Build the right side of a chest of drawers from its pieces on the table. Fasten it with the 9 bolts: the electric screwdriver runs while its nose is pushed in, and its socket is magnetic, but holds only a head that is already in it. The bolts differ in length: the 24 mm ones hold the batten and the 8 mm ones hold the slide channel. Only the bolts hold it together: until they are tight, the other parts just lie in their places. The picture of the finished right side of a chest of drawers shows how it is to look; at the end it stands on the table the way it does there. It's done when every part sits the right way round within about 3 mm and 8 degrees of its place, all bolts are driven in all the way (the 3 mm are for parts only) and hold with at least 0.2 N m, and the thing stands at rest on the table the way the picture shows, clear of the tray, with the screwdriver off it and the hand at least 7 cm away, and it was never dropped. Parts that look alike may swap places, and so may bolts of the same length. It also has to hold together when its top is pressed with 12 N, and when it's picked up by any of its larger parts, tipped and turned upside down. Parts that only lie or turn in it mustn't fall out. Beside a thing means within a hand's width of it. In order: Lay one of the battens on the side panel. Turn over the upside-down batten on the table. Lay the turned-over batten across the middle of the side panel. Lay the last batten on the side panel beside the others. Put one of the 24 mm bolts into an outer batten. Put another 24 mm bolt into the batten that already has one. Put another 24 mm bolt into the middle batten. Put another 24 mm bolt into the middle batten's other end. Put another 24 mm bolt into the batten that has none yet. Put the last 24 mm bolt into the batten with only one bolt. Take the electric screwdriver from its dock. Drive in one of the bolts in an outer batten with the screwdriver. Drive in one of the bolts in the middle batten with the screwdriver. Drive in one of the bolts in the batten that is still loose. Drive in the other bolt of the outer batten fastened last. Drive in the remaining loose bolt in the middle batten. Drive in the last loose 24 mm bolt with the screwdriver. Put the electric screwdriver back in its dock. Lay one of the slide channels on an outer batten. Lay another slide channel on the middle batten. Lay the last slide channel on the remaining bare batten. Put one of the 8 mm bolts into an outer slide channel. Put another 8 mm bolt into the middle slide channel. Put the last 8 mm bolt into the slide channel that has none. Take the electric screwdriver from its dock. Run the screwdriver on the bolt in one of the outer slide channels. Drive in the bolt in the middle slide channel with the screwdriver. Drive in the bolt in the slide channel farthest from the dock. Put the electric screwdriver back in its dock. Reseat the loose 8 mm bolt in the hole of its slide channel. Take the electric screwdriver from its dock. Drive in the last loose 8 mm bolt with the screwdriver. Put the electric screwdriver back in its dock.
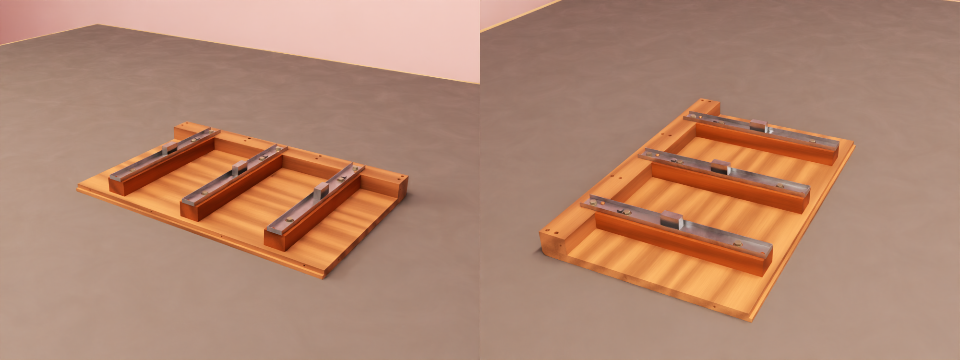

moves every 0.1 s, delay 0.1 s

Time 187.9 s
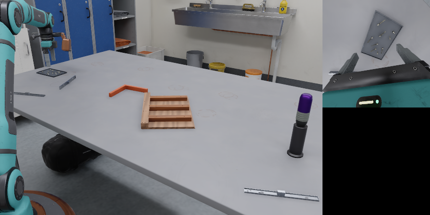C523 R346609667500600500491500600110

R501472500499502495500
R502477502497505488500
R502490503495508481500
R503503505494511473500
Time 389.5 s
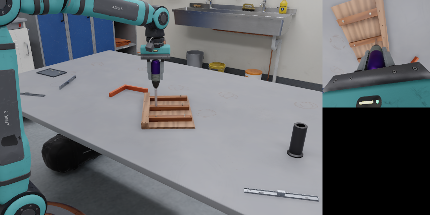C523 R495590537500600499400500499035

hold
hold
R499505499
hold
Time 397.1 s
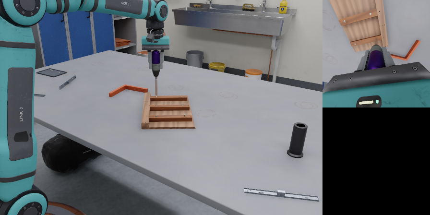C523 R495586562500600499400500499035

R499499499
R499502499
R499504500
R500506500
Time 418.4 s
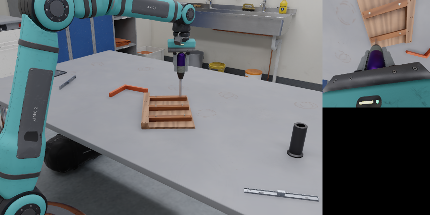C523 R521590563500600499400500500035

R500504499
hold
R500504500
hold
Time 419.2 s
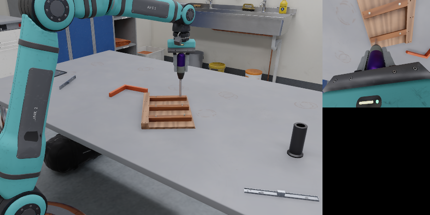C523 R521590563500600499400500500035

hold
hold
R500505499
hold
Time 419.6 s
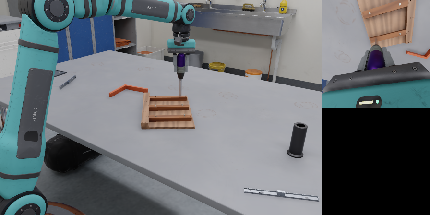C523 R521590563500600499400500499035

hold
hold
hold
hold
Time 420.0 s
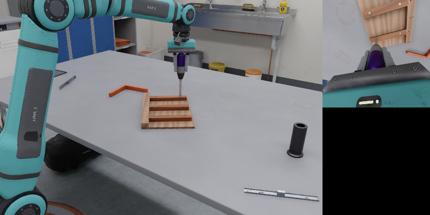C523 R521590562500600499400500500035

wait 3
R499503499
R499499499
R497496499500500498500
R494496499500500496500
R489498498501500492500
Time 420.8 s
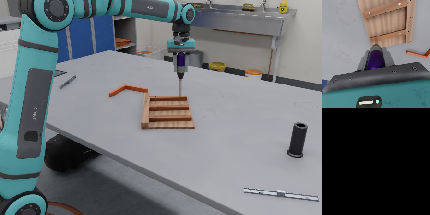C523 R521589563500600499400500500035

R486500498501500489500
R483500498501500488500
R483501498500500488500
R483501498500500488500
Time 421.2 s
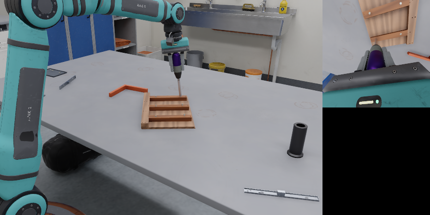C523 R518589562512599500401512500035

R484502499500500488500
R485503499500500489500
R486503499499500490500
R488501499500500492500
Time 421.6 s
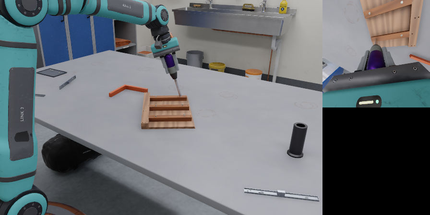C523 R512590562529596500404529499035

R492499499500500495500
R496495499
R499490499
R501485496500500501500
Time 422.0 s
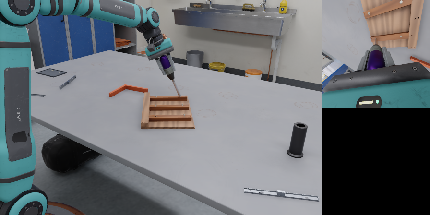C523 R509591562539592500408539499035

R503480491500500503500
R509479480500500509500
R518482464500500517500
R526488451500500524500
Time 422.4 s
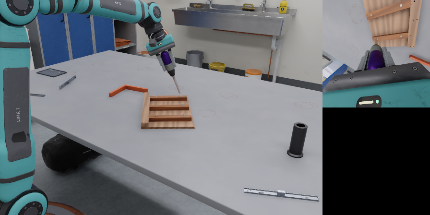C523 R510586561537593500407537499035

R530492447499500526500
R526496454499500523500
R517497469499500515500
R508499483500500508500
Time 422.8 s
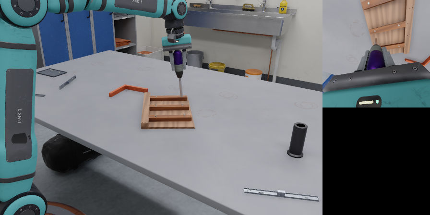C523 R519583544508600500400508499035

R502500493
R500502497
R499504499
hold
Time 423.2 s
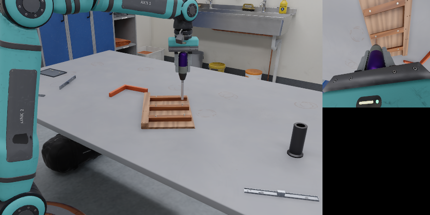C523 R521583539500600500400500499035

hold
R499499499
hold
hold
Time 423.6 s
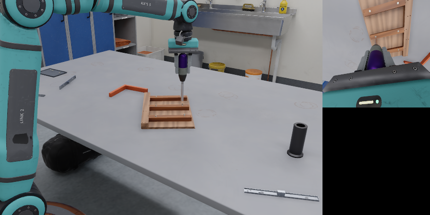C523 R521585539500600500400500499035

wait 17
R500498499
R500498497499500501500
R501499495
R501500494
R500501495
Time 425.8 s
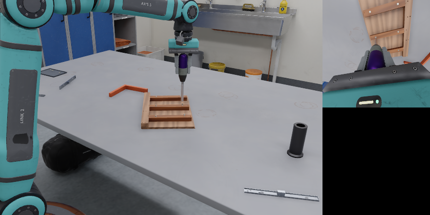C523 R521585539500600499400500499035

R499501496
R499501498
R499501499
R500501499
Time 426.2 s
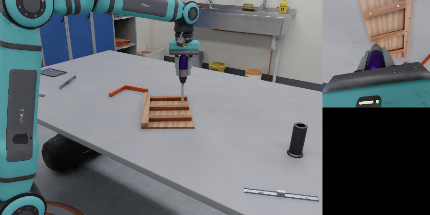C523 R521586537499600499400499499035

R500501499
R500500499
hold
hold
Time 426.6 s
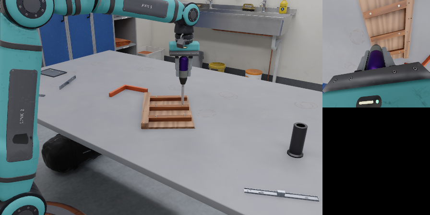C523 R522587537499600499400499499035

hold
hold
hold
hold
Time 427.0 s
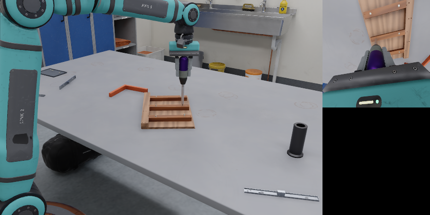C523 R522587537499600499400499499035

hold
hold
hold
R499500499
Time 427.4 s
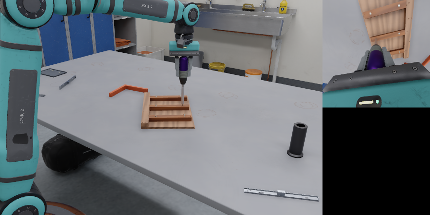C523 R522587537499600499400499499035

R499502500
R499505500
R500505500500499500500
hold
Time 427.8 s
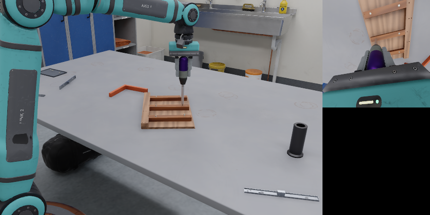C523 R522587537500600499400500499035

R500503499
R499504499
hold
R499503499
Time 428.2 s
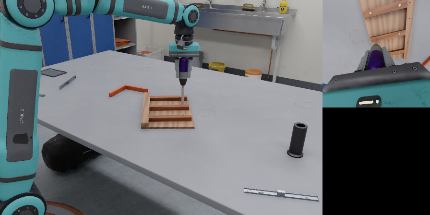C523 R522588538499600499400499498035

R499504499
hold
hold
R500504499
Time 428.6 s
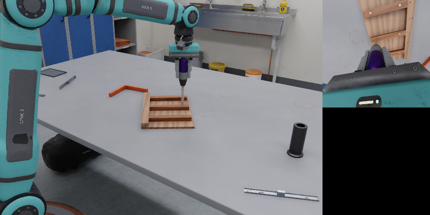C523 R522589538500600499400500498035

hold
hold
R499504499
hold
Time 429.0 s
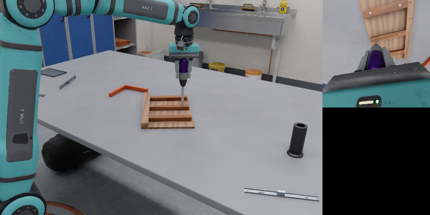C523 R522589538499600499400499498035

R499505500
hold
hold
hold
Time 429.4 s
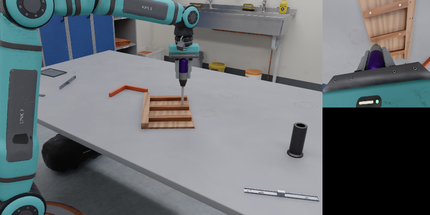C523 R522589538500600499400500498035

hold
hold
hold
hold
